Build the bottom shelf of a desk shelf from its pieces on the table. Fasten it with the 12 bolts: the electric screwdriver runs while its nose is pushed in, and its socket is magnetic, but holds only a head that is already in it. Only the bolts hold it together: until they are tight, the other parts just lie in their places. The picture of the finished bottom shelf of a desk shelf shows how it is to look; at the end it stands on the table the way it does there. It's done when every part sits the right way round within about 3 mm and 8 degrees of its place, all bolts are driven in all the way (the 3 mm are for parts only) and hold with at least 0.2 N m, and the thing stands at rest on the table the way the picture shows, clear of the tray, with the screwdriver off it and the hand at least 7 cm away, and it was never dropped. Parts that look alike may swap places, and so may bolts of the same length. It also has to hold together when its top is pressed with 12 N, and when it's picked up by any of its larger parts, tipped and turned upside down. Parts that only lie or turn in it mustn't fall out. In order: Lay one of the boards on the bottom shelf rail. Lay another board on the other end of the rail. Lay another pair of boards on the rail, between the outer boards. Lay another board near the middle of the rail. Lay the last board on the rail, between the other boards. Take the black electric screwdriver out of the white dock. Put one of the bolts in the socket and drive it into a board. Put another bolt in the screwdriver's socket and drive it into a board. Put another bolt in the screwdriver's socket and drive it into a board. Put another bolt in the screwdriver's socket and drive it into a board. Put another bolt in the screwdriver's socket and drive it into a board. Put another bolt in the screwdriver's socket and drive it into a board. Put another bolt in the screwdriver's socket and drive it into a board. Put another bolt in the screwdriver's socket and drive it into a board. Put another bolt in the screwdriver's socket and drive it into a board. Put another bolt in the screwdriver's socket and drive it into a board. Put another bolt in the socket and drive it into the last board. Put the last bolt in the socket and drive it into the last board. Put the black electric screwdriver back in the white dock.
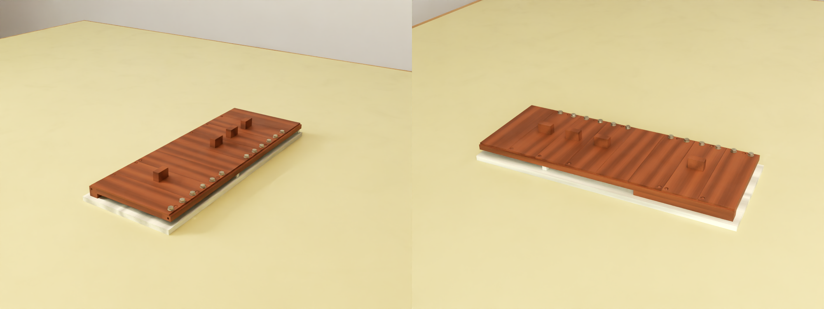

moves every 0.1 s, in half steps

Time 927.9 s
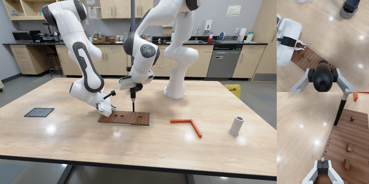C527 R459627425574564520526500403002e399488456 L489589423473584547587500550033e561473474

R500510500
R498506498
R498504498 L500506502
R500504500
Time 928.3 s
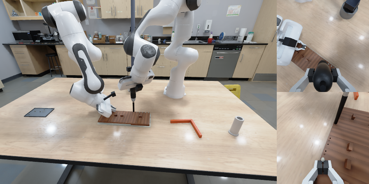C527 R459628425574564520526500403002e398489454 L489589423473584546587500550033e561473474

R500504500 L500506502
R500504500
R500504500
hold
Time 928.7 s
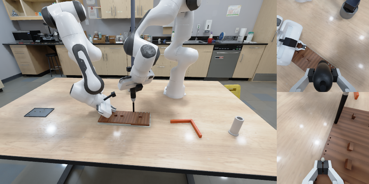C527 R459629425574564520526500403002e398490453 L489589423473584546587500550033e561473474

hold
hold
hold
R500504500
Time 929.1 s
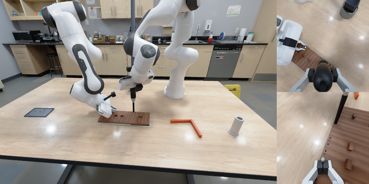C527 R459629425574564520526500403002e398490453 L489589423473584546587500550033e561473474

hold
hold
hold
hold
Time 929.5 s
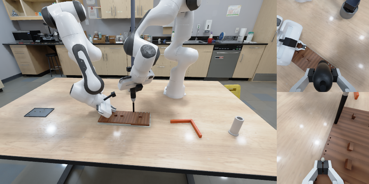C527 R459629425574564520526500403002e398490453 L489589423473584546587500550033e561473474

hold
hold
hold
hold
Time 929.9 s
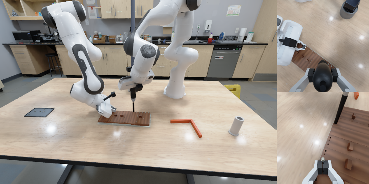C527 R459629425574564520526500403002e398490453 L489589423473584546587500550033e561473474

hold
L500506500
L498506500
hold
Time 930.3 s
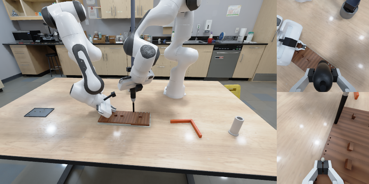C527 R459629425574564520526500403002e398490453 L489589423473584546587500550033e561473474

hold
L500506502
hold
L500506502
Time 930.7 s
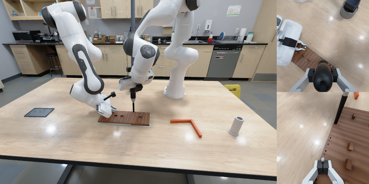C527 R459629425574564520526500403002e398490453 L489590423473585546587500550033e561473474

L500506500
hold
L500508500
hold
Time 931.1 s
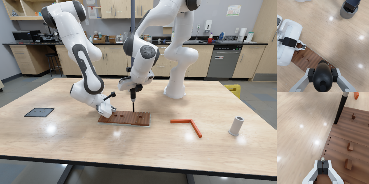C527 R459629425574564520526500403002e398490453 L489590423473584547587500550033e560474474

L500506502
hold
hold
hold
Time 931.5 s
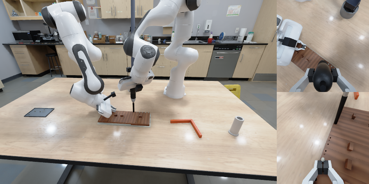C527 R459629425574564520526500403002e398490453 L489590423473585546587500550033e560473474

hold
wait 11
L500500502
L500494502
L500490500
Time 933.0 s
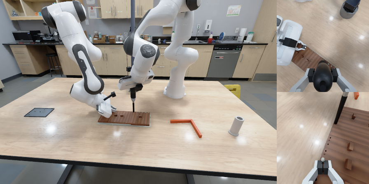C527 R459629425574564520526500403002e398490453 L489589423473585546587500550033e561473474

L500484500
L500474500
L500470500
L500474500
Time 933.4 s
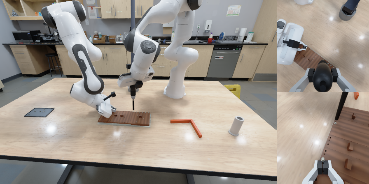C527 R459629425574564520526500403002e398490453 L489584423473585546587500550033e563473476

L500480498
hold
hold
hold
hold
L500498500
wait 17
R500502502
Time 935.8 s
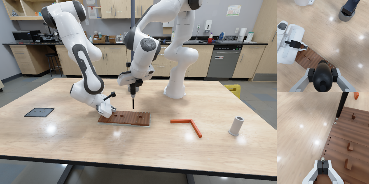C527 R459629425574564520526500403002e398490453 L489583423473585546587500550033e564472477

R500496502 L500492500
R502486500500502498500 L500484500
R509472493499504494500 L500468498500498500500
R517464488501508486500 L496456496500492500500
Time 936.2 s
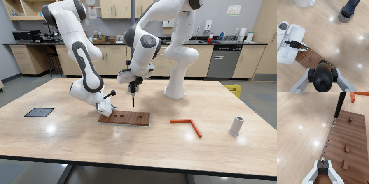C527 R460625424576562518523499403002e398488456 L489578423473585546586500551033e566472479

R532462481502516474500 L487444491500480500500
R542464474505524461500 L477438486500466500500
R549464469506524455500 L468442483500452500500
R551466469506522453500 L462450481500446500500
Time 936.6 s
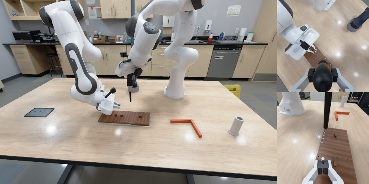C527 R469617419592539507508498400002e395489454 L483566420461585536568499573033e571471484

R544468474505518461500 L464462481500448502500
R535474483504512474500 L468470481498456502500
R527480490503506486500 L476480484498464500500
R518486496 L483490489500474500500
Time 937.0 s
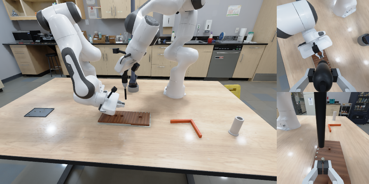C527 R476612415597524500500500400002e393492450 L477561416452585523542500591033e573471487

R508492499 L490500495500486502500
L496508498500494500500
R500502500500500498500
L500502500
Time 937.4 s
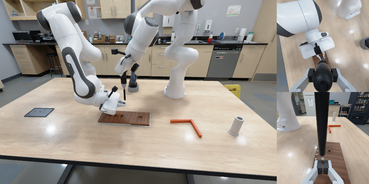C527 R477612415597523500500500400002e393492450 L476562416451585520538500593033e572471487

hold
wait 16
L500502500
L500508498
L500512498500502500500
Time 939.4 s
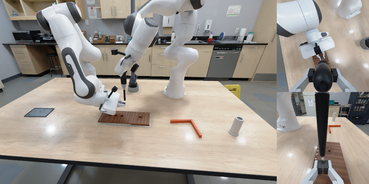C527 R477612415597523500500500400002e393492450 L476563416451585520538500592033e572471487

L502512498
L500510498
R500498500 L500510500
L500508500
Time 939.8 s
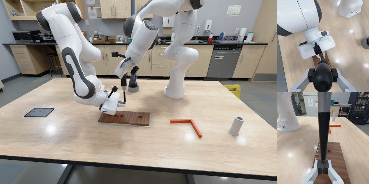C527 R477612415597523500500500400002e393492450 L476566415451585521539500592033e570471486

L500506500
hold
L500500500
L500498500500498500500
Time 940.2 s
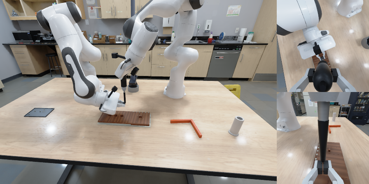C527 R477612415597523500500500400002e393492450 L476567415451585521539500592033e570471485

L498500500500494500500
L500500498
L500500498498498502500
L502498498498502502500
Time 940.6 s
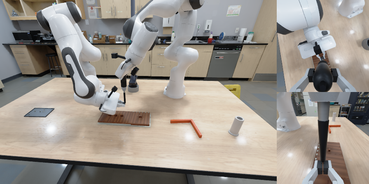C527 R477612415597523500500500400002e393492450 L476567415451585520536500593033e570471485

L504498500498504500500
L504498500500508500500
R500500502 L504500502500510500500
L500500502
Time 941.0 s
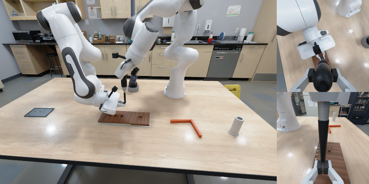C527 R477612415597523500500500400002e393492450 L476567415451584522541500591033e570471485

L498498502
L496498500
L498500498498496500500
L500500498500494500500
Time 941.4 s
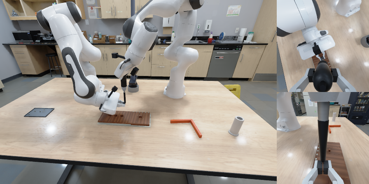C527 R477612415597523500500500400002e393492450 L476567416452585522541500591033e570471485

hold
L502500500
hold
hold
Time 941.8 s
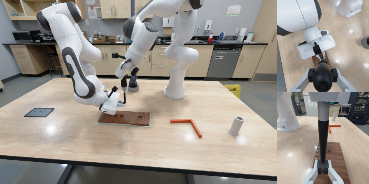C527 R477612415597523500500500400002e393492450 L476567416451585521539500592033e570471485

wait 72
R500500500500500500514
R500500500500500500508
hold
hold
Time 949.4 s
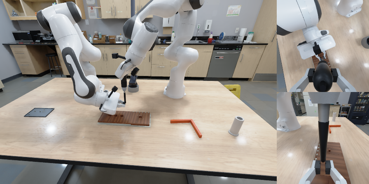C527 R477612415597523500500500400009e393492450 L476567416451585521539500592033e570471485

hold
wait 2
R494500501
R488500501
R478502500
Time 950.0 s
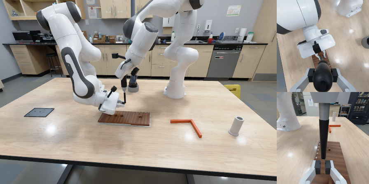C527 R475612416597523500500500400009e393492450 L476567416451585521539500592033e570471485

R468502501
R468500499
R474500498
R470500497502500502500 L498504502
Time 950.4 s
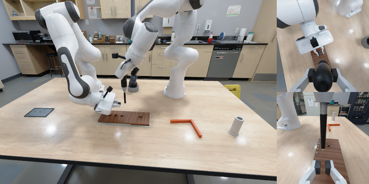C527 R469612415597523500500501400009e390491452 L476567416451585521539500592033e570471485

R455502496505500506500 L499508506500502500500
R439504489509500513500 L497518514500506500500
R424508483516500521500 L494526521500510500500
R410510476520500526500 L493538529500512500500
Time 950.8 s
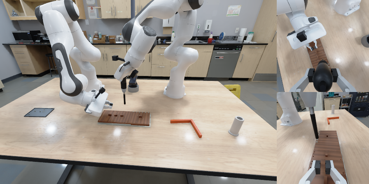C527 R455613413594534502499509400009e388488456 L475572419452585524544500590033e568471484

R399514471523500532500 L495542529500512500500
R393512471525502536500 L496538524500508500500
R391508476525504536500 L497532516500506500500
R392508478523506536500 L497528510500504500500
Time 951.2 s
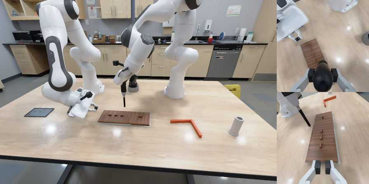C527 R432615408583554509492527404009e387484461 L474580423454585526550500587033e565472482

R392512480523506536500 L499526506
R390514482521508536500 L498524504
R388514484519510536500 L500518500
R390514488517510535500 L500510500
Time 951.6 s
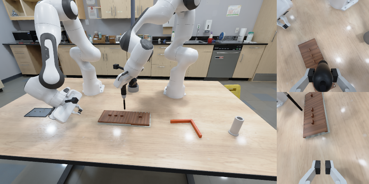C527 R409618404568572513478538410009e385483463 L474585424454585527550500587033e562472480

R391516492515510535500
R389514496513512535500
R386510502513514533500
R386508510511516533500
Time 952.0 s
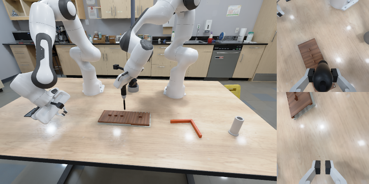C527 R385621404551584516460540417009e383483464 L474585424454585527550500587033e562472479

R389512516509516531500
R392512522507516530500
R392512530505518530500
R393510534503518530500
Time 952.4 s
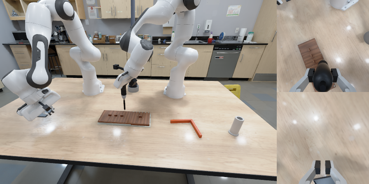C527 R362623409534593514442533425009e380483466 L474585424454585527550500587033e562472479

R391508534500518528500
R393506536498518526500
R395506537498520524500
R400510547496520524500
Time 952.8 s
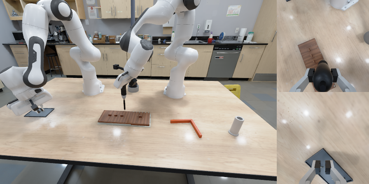C527 R340624417519598509427520434009e377482467 L474585424454585527550500587033e562472479

R403512557494520525500
R413512562494520523500
R421512559492520521500
R434514552493516517500
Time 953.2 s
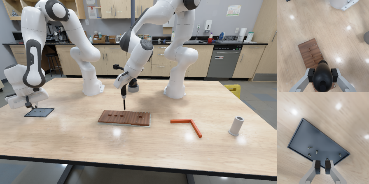C527 R322626429505600502417505445009e373483469 L474585424454585526550500587033e562472479

R450516543495512512500
R470516527497508508500
R487518515
R498514504500500502500
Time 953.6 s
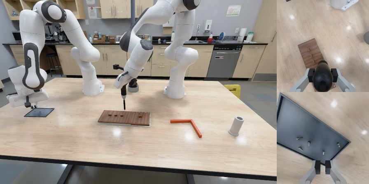C527 R317630434501600500414501449009e369485468 L474585424454585526550500587033e562472479

hold
hold
R500500500
hold
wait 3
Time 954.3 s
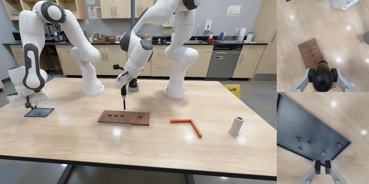C527 R317630434500600500414500449009e368485467 L474585424454585526550500587033e562472479

hold
hold
hold
hold
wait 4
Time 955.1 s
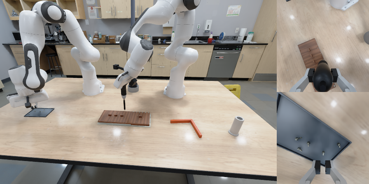C527 R317630434500600500414500449009e368485467 L474585424454585526550500587033e562472479

hold
hold
hold
hold
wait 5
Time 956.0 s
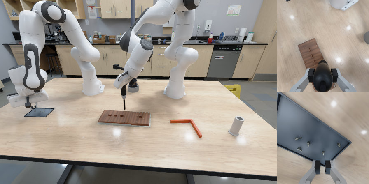C527 R317630434500600500414500449009e368485467 L474585424454585526550500587033e562472479

hold
hold
hold
hold
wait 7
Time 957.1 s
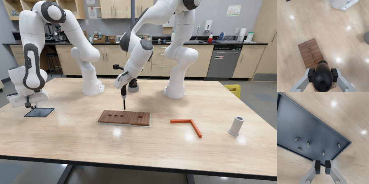C527 R317630434500600500414500449009e368485467 L474585424454585526550500587033e562472479

hold
hold
hold
hold
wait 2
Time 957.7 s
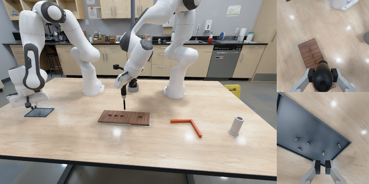C527 R317630434500600500414500449009e368485467 L474585424454585527550500587033e562472479

hold
hold
hold
hold
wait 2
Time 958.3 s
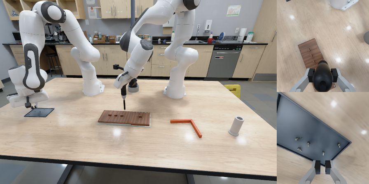C527 R317630434500600500414500449009e368485467 L474585424454585526550500587033e562472479

hold
hold
hold
hold
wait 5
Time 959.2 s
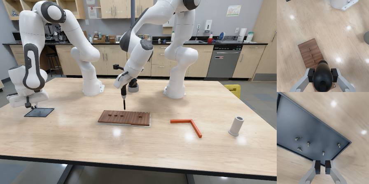C527 R317630434500600500414500449009e368485467 L474585424454585526550500587033e562472479

hold
hold
hold
hold
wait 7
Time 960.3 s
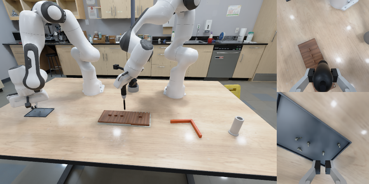C527 R317630434500600500414500449009e368485467 L474585424454585526550500587033e562472479

hold
hold
hold
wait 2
R500504500500502500500 L502502500
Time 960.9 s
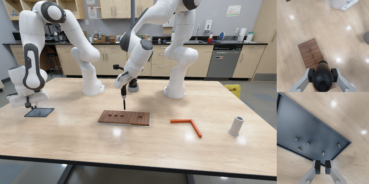C527 R317630434500600500414500449009e368485467 L474585424454585526550500587033e562472479

R500510500500504500500 L502504500
R500514500500506500500 L502508498
R500514500 L500506498
R498512498500502500500 L500504500
